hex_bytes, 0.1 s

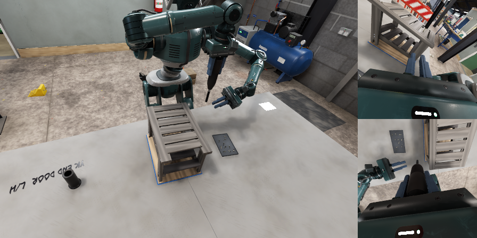R 178 321 634, 0 100 0, -91 0 -42, 37. L 242 524 679, -88 26 -41, -48 -32 82, 12. Base. Camera 735, 7 69 72, 99 -10 0

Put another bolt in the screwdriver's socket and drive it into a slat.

8E08AB817800800800FEE7B37957F688773E603E41800800800
